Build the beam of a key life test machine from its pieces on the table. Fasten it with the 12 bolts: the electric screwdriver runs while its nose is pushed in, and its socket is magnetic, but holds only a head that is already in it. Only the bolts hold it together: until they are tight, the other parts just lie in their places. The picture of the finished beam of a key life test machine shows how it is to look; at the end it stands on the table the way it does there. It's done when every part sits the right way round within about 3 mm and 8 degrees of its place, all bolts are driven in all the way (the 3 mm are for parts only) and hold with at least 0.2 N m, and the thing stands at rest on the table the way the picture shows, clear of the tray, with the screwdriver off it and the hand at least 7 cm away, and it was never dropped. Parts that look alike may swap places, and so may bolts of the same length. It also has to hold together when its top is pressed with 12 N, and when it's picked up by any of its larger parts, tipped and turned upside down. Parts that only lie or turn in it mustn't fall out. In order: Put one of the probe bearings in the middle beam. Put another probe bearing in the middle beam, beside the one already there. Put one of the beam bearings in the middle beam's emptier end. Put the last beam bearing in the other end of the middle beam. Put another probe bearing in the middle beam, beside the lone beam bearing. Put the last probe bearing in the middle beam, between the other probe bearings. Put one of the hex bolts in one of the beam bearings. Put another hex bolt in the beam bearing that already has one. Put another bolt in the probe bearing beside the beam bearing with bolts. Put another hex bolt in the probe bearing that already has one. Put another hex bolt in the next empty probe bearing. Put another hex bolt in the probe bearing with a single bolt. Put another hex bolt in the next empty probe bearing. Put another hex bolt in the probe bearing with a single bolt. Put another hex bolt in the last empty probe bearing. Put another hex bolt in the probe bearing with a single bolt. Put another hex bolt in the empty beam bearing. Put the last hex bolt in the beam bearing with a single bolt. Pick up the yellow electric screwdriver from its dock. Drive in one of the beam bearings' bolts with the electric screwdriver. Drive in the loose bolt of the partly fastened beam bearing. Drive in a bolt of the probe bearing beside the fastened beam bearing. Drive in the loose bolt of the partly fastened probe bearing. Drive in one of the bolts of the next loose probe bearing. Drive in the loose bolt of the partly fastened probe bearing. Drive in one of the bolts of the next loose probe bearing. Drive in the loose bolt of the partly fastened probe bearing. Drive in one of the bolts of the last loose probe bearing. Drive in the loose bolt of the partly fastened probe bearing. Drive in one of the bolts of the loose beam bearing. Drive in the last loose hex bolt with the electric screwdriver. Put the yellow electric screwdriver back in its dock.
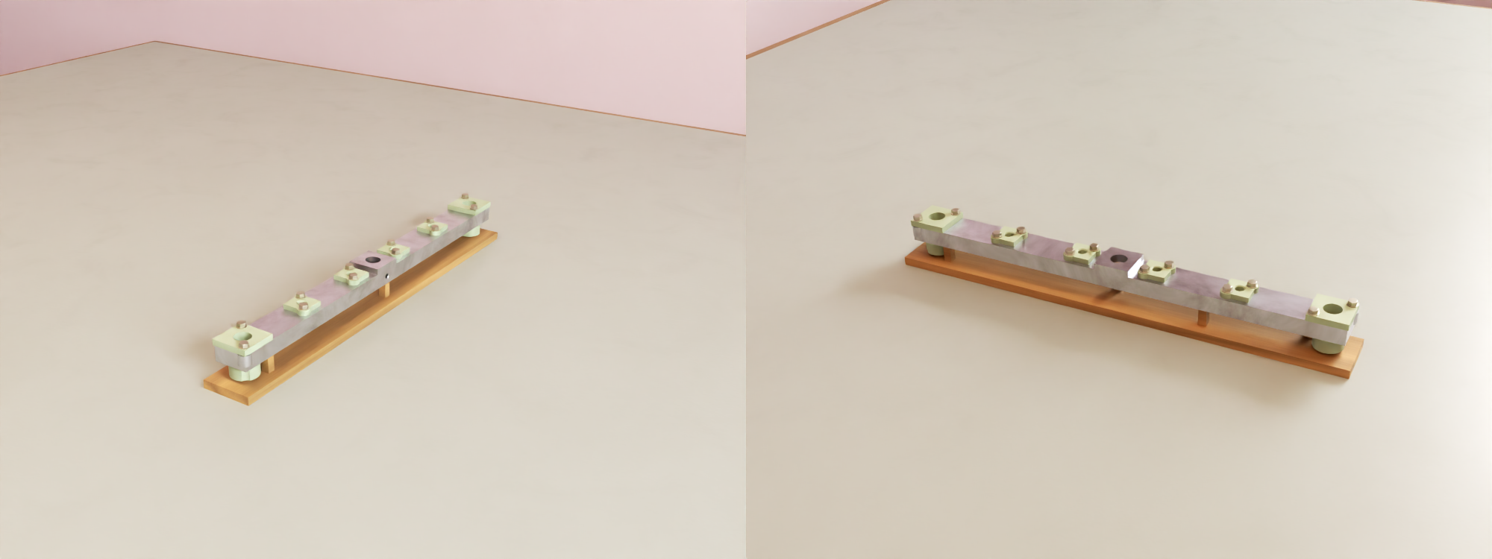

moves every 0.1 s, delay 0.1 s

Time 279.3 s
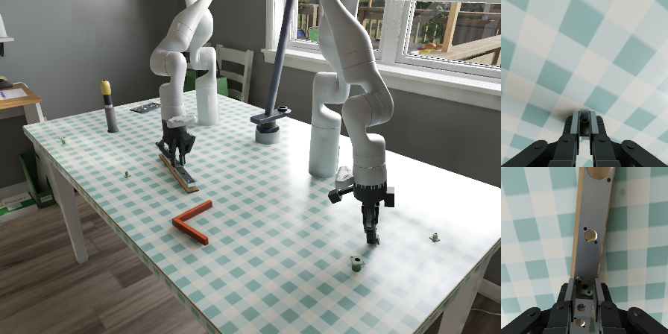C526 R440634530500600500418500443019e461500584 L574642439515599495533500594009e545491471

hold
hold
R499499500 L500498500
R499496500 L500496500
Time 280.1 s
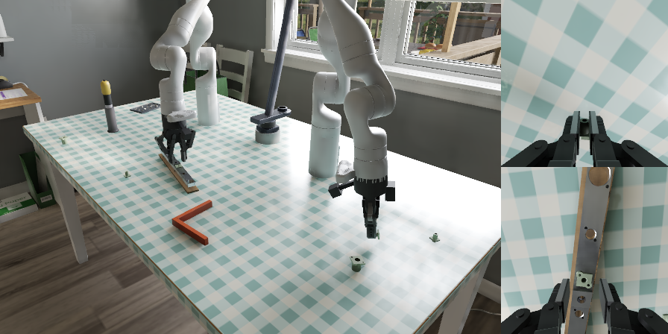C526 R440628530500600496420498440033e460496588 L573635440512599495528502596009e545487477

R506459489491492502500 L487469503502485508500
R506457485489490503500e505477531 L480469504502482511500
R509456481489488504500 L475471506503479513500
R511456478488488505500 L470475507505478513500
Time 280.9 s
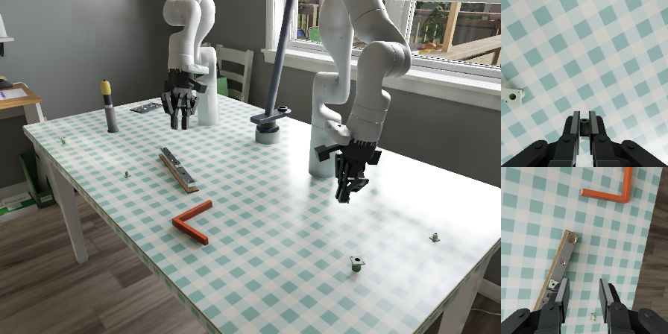C526 R449592513494593464445467424033e463481611 L550614445480598504471490595009e549478492

R516462467488489507500 L462486508510478512500
R515464465488490508500 L461487508511479512500
R514468463488490508500e511501501 L460488509511479512500
R513474461488490509500 L459487510512479511500
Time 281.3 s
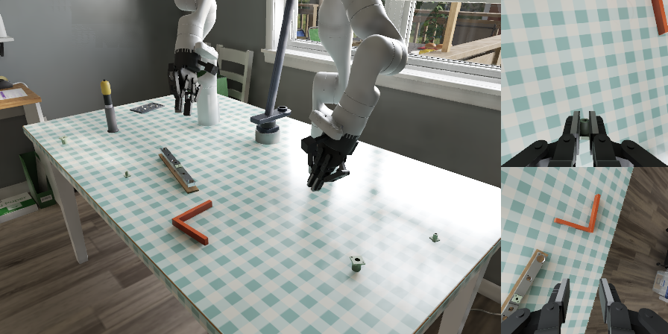C526 R455577498491584447462448424033e466480614 L534608449462592509446470579009e548478493

R509482459489491509500 L460487510513480511500
R508492460490491508500 L460488508514481511500
R505499464491493507500 L460489507516481511500e492504492
R503507471493495505500 L460488508517482510500
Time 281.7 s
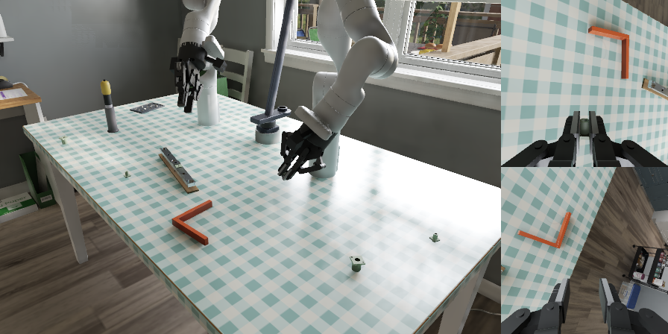C526 R459572482489575434478434428033e470484607 L516603453446583513433448553009e546478492

R502509479495497504500 L460488509517482510500
R498508488497499502500 L460489509517483510500
R498505494 L460489510518484510500
L461490510519484509500
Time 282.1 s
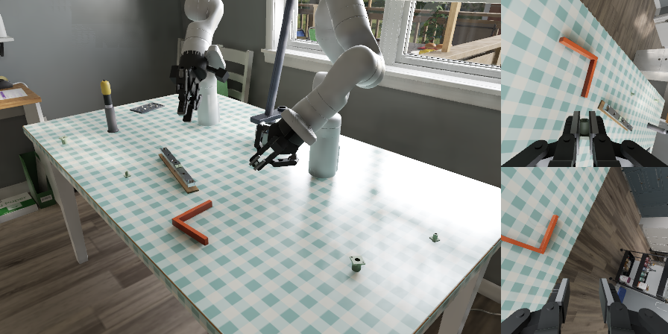C526 R459575476488571431482430431033e471487603 L499598456431571518432429520009e543480489

L461490509520485509500
L461490509521486509500
L461489509521487509500
L462488509521488509500
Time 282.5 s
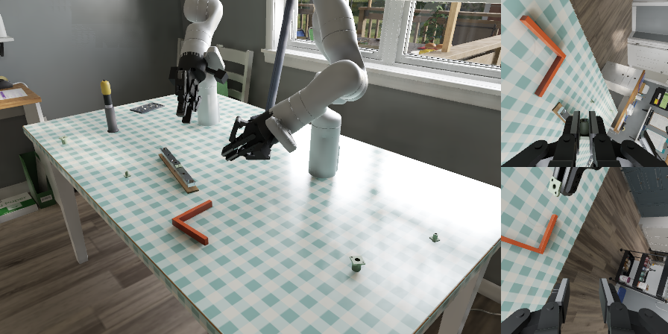C526 R459575475488571431482430431033e471487603 L482593460420556521441421483009e539483485

L462488509522489508500
L462489508522490508500
L464489508521491508500
L470490507518492507500
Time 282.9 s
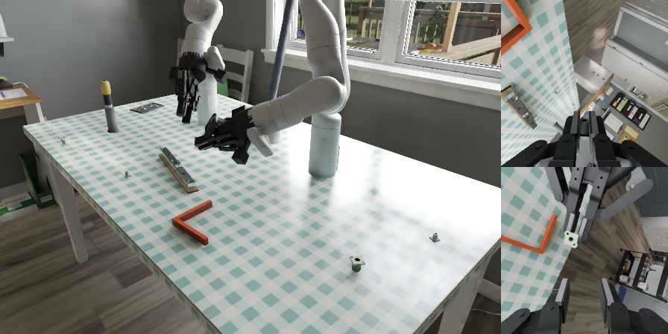C526 R459575476488571431482430431033e471487603 L466588463411539524455426451009e534487480

L478492505513494505500
L486495504509497503500
L493497502505499502500
L497499501502499501500
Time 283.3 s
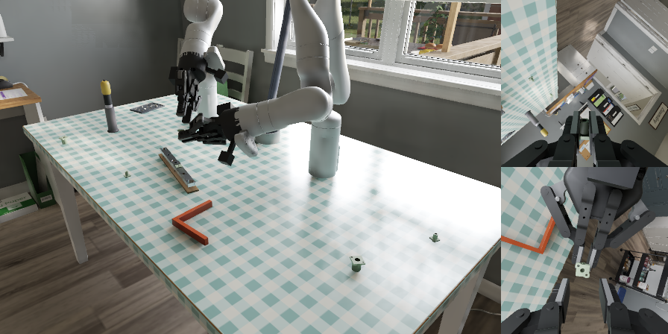C526 R459575476488571431482430431033e471487603 L459585465408531524461432438009e532489478

hold
hold
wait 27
R500501499
R500503497
